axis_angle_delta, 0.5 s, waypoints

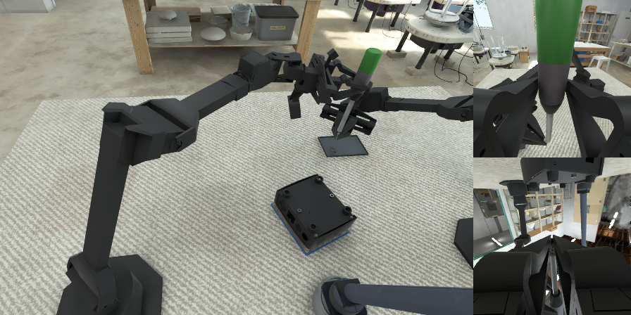R 368 -106 160, -77 64 5, -64 -77 0, 2. L 356 -95 322, -17 -98 -14, -99 17 -1, 32. Camera -121 261 625, 67 -13 -73, -14 -99 5

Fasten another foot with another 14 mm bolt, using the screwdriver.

right position: -0.1 0.1 0.4; rotation: -0.11 0.70 -0.70 0.3; gripper: 0.0
left position: 0.0 0.0 0.0; rotation: 0.35 -0.81 -0.48 0.1; gripper: 2.7
